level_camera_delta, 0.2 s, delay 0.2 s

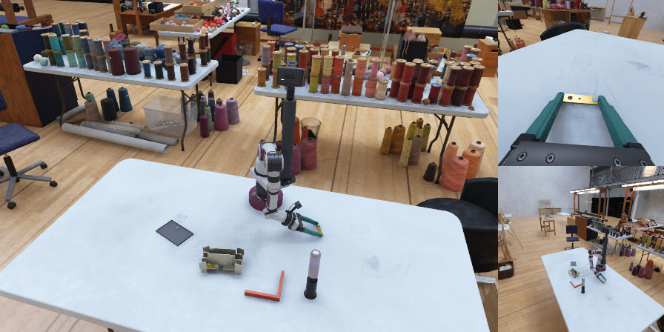R 306 1159 1248, 88 47 8, 9 0 -100, 67. Camera 1174, 0 55 84, 100 0 0

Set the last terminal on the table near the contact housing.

R495483497500501500492
